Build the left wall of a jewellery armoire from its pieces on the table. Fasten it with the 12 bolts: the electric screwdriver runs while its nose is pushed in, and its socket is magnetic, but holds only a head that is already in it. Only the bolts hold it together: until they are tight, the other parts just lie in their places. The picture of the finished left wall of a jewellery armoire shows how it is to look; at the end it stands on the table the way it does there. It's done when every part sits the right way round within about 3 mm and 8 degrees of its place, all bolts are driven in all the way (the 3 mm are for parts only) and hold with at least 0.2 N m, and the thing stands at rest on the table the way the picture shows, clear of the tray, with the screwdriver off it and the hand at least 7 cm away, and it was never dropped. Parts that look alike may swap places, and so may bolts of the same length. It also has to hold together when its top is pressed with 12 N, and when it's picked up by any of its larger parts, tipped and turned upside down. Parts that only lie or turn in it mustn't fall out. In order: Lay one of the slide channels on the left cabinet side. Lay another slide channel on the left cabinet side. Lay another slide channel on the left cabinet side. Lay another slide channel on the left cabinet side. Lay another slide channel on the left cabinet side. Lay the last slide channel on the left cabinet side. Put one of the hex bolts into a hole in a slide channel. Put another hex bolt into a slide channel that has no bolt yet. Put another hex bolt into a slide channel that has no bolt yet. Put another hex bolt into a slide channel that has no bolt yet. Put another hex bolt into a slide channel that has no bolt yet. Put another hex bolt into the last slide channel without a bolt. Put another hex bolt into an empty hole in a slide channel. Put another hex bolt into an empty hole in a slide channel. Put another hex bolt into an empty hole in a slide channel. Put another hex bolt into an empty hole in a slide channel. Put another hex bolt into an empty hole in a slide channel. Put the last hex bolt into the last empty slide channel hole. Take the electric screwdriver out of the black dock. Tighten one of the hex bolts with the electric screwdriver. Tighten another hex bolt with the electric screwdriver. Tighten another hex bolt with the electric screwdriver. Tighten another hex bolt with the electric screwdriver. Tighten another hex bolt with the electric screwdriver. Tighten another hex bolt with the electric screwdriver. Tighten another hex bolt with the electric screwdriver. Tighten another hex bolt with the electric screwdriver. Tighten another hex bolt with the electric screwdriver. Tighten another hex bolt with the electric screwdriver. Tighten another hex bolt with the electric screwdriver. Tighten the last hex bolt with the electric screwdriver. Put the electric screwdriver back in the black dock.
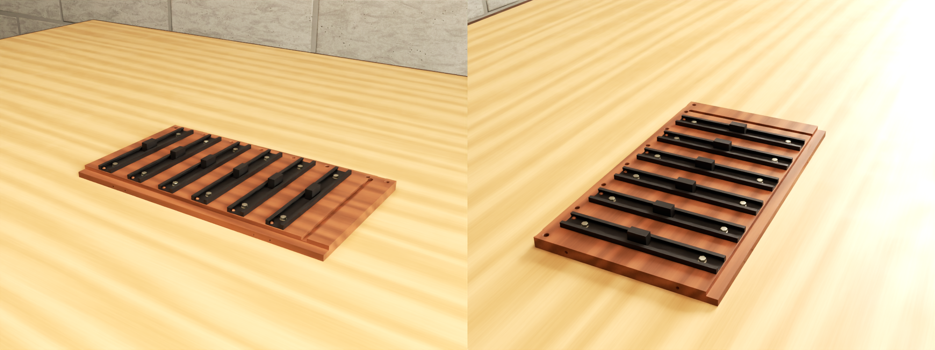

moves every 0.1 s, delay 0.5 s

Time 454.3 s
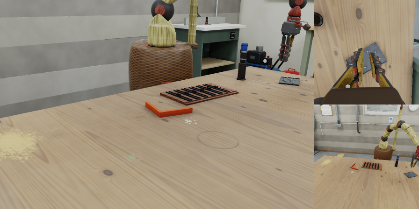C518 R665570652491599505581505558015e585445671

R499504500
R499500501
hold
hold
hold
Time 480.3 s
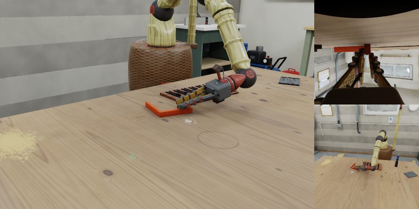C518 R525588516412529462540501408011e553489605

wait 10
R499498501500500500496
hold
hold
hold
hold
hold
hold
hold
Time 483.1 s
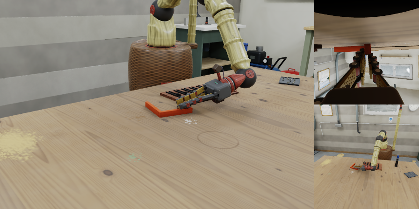C518 R525587516412529462540501408006e553489605

R496485516504500491500
R494490523506500486500
R492495530508501482500
R491498533509501479500
R491500534509501477500
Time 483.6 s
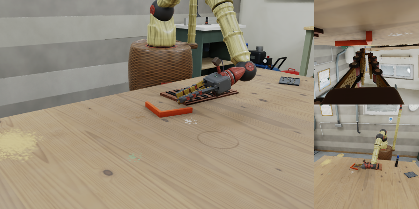C518 R524580518413532463539501408006e551480608

R493501534510501477500
R493501534510501477500
R493500533510501477500
R493499533510501476500
R493499534511500476500
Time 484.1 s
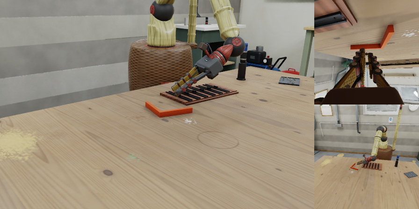C518 R521578533429563469540500408006e541455618

R493500535511500477500
R493500534510500477500
R493500533510501478500
R494501529509501480500
R496505523507500483500
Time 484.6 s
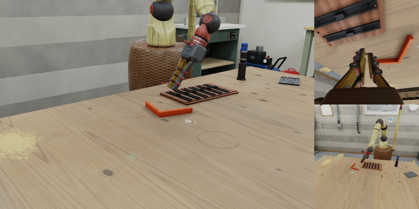C518 R518578551461591483539500408006e525436629

R497509516505500488500
R498510510503500494500
R499508505
R500505502501500499500
R499502501
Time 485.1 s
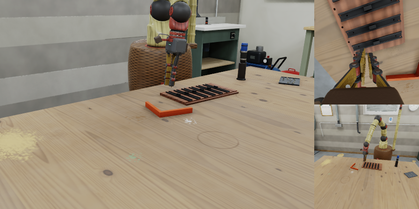C518 R515579566496600497539499408006e512427633

hold
hold
hold
hold
hold
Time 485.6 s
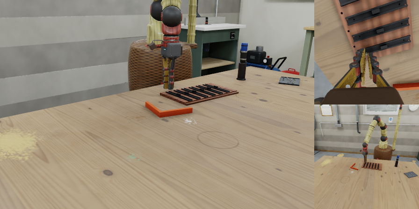C518 R515583569501600501539500408006e510429631

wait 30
R500500502
R499503503
R499505504
R499504504
R499502502
R498501501
hold
hold
